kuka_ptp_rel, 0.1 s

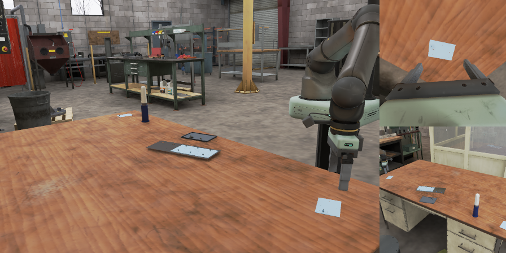R joints -56 64 -35 72 37 56 64, 560 377 852, 1 -3 -100, -75 -66 1, 104. Torso joints 559. Base. Camera 1335 759 1209, -58 -77 -26, -79 61 -3

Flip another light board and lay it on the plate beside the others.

PTP_REL {A1 0.04, A2 0.97, A3 -0.21, A4 -1.00, A5 1.03, A6 0.22, A7 3.90}
